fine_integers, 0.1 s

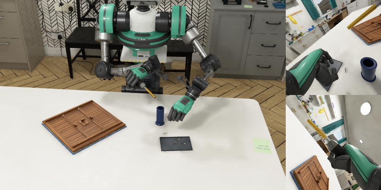R 486 -40 191, 41 -62 -67, 77 -14 62, 0, tips 37 65 102, 20 37 70, 5 35 70, -9 29 68, -21 28 68. L 589 189 90, 2 -28 -96, -83 53 -18, 6, tips 17 -32 106, 18 -62 108, 7 -43 74, -10 -40 66, -22 -40 58. Base. Camera 1855 156 1027, -84 -7 -53, -9 100 0
48611,-4034,19086,19051,12866,-54,0,3652,6531,10162,2023,3722,6966,524,3512,7028,-899,2924,6846,-2126,2768,6777,58901,18859,9047,14068,-26499,3970,624,1735,-3163,10642,1778,-6243,10780,657,-4331,7381,-976,-4025,6568,-2205,-4005,5819,0,0,0

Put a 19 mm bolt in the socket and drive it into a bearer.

45742,-6480,23296,19003,12683,-2161,0,3452,7095,9839,2028,4496,5301,521,4394,5272,-1063,4134,4651,-2227,4068,4478,58880,19071,7057,15627,-26721,4699,638,1738,-3118,10644,1769,-6168,10790,660,-4367,7413,-984,-4020,6584,-2108,-3910,5991,4,-7,0
